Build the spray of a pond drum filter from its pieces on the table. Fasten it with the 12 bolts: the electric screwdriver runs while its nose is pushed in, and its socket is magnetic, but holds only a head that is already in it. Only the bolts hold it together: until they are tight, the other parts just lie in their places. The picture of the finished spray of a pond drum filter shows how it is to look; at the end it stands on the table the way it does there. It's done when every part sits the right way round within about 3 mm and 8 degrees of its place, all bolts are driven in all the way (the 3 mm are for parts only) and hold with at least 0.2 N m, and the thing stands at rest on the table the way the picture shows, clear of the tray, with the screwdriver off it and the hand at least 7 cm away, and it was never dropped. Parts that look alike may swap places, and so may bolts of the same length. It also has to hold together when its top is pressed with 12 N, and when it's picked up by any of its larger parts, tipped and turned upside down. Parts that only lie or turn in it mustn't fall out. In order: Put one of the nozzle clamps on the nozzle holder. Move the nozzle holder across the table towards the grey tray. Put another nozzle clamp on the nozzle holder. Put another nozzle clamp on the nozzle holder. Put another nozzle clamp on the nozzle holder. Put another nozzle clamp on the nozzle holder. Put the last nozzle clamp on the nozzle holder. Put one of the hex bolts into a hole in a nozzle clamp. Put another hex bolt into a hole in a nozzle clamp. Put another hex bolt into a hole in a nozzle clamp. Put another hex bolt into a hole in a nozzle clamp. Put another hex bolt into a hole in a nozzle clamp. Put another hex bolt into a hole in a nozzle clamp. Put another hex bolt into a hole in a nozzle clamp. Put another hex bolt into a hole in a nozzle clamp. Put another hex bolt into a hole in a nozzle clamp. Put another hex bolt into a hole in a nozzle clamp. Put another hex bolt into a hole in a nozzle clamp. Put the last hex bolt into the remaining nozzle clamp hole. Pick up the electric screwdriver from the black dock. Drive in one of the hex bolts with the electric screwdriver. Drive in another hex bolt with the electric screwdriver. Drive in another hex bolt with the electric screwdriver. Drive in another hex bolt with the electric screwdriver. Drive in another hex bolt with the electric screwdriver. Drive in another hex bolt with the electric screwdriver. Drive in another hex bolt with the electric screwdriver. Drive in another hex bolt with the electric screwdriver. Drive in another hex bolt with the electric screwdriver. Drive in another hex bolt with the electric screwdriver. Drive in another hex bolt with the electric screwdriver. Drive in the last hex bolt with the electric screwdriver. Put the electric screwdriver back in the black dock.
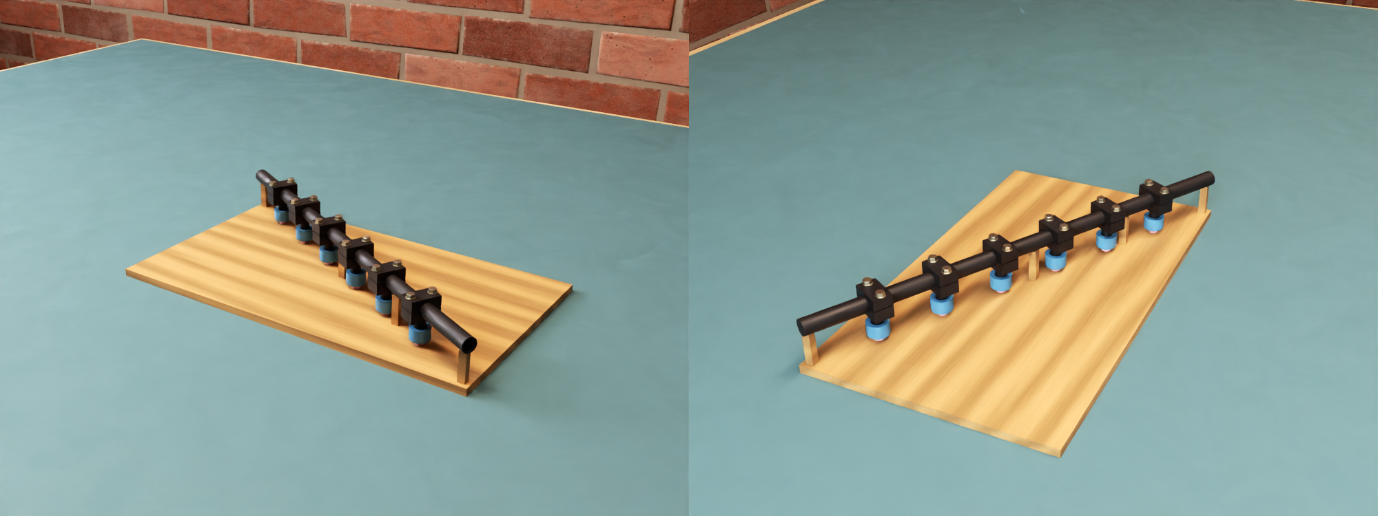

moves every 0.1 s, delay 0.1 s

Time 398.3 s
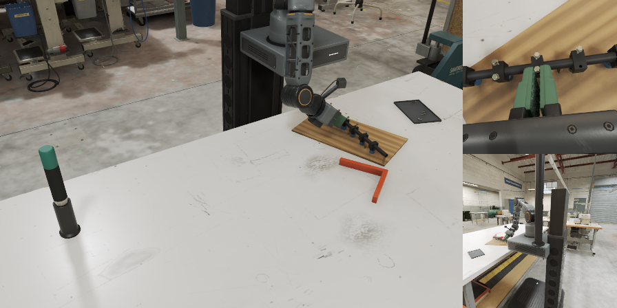C535 R586675552576559528537495407006e550571577

hold
hold
hold
hold
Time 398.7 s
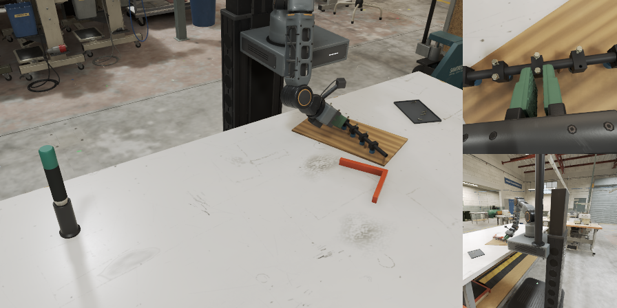C535 R586675552577558528537495407012e550571577

R499497499
R498490499
R500483500499500502500
R507477501499500505503
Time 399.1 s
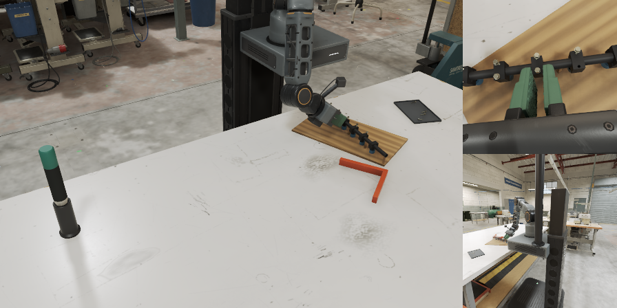C535 R586673552577558528537495407012e549569578

R519475503498501510500
R534478506496501516500
R542484510495500521495
R543490513495500522500
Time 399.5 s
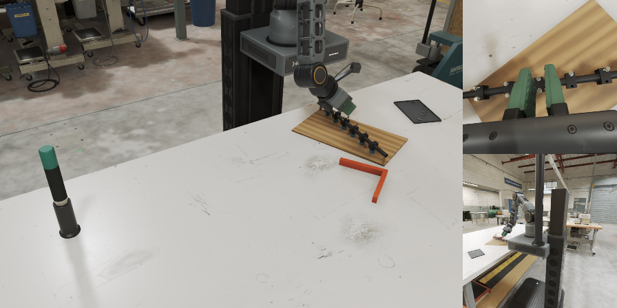C535 R594663553567570524537497407015e557556586

R541493514495501521500
R539495515495501521500
R539497517496501520500
R540499520496501520500
